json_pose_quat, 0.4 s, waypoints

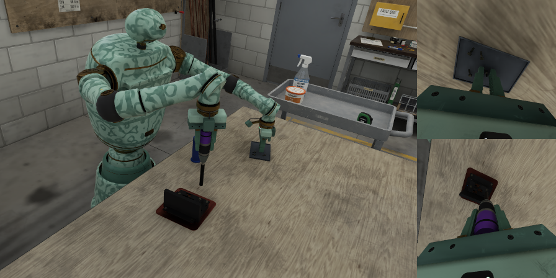R 603 -239 263, 0 0 -100, 75 66 1, 35. L 622 260 21, 0 1 -100, -47 88 1, 13. Base. Camera 1030 -970 784, -43 75 -50, 84 53 9
{"right": {"position": [0.603, -0.239, 0.263], "rotation": [0.001, 0.411, 0.912, 0.003], "gripper": 0.035}, "left": {"position": [0.622, 0.260, 0.021], "rotation": [0.001, 0.241, -0.971, -0.003], "gripper": 0.013}, "base": [0.000, 0.000, 0.000]}

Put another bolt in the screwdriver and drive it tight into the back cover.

{"right": {"position": [0.603, -0.239, 0.265], "gripper": 0.030}, "left": {"position": [0.632, 0.265, 0.039]}}
